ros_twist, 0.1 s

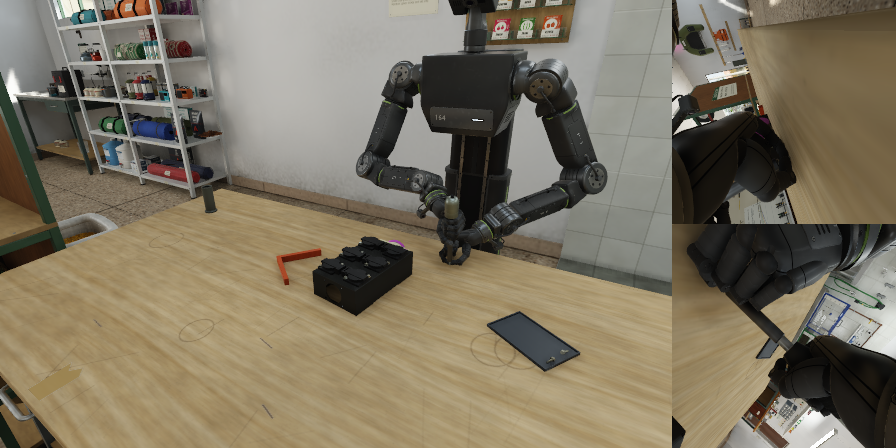R 476 112 109, 92 15 -35, -23 95 -19, 0, tips 30 53 86, 16 30 58, 5 26 62, -8 23 59, -18 23 58. L 408 103 4, 85 1 -53, -1 100 0, 0, tips 15 -34 89, 16 -45 91, 5 -38 52, -8 -36 47, -19 -35 43. Base. Camera 1338 426 577, -72 -55 -42, -59 81 -5

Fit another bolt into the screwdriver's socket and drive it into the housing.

right_twist: {linear: {x: 0.008, y: 0.010, z: 0.002}, angular: {x: 0.00, y: 0.00, z: 0.00}}
right_gripper: {position: 0.000}
right_thumb: {thumb_x: 0.000, thumb_y: 0.000, thumb_z: 0.000}
right_index: {index_x: 0.000, index_y: 0.000, index_z: 0.000}
right_middle: {middle_x: 0.000, middle_y: 0.000, middle_z: 0.000}
right_ring: {ring_x: 0.011, ring_y: -0.001, ring_z: 0.000}
right_little: {little_x: 0.000, little_y: 0.000, little_z: 0.000}
left_twist: {linear: {x: 0.000, y: 0.000, z: 0.000}, angular: {x: 0.00, y: 0.00, z: 0.00}}
left_gripper: {position: 0.000}
left_thumb: {thumb_x: 0.000, thumb_y: 0.000, thumb_z: 0.000}
left_index: {index_x: 0.000, index_y: 0.000, index_z: 0.000}
left_middle: {middle_x: 0.000, middle_y: 0.000, middle_z: 0.000}
left_ring: {ring_x: 0.000, ring_y: 0.000, ring_z: 0.000}
left_little: {little_x: 0.000, little_y: 0.000, little_z: 0.000}
cmd_vel: {linear: {x: 0.000, y: 0.000}, angular: {z: 0.00}}
